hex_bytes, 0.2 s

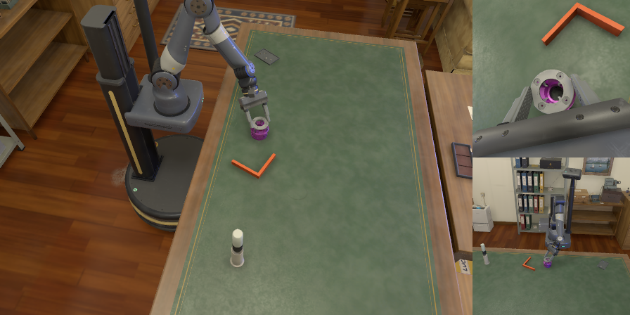R 104 1125 1018, 30 77 -56, -91 5 -41, 67. Base. Camera 1205, 0 80 59, 100 0 0

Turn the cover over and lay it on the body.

8037FB80E8008008007BD800800800
